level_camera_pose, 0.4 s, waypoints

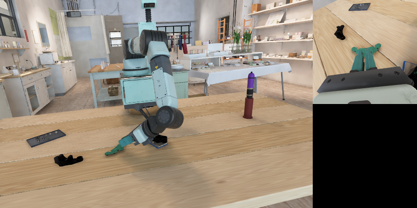R -145 347 657, -79 52 32, 37 0 93, 11. Camera 392, -2 29 96, 100 6 0
R464587414421552532537500593011

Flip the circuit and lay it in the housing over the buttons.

R462585414435576500499499600058
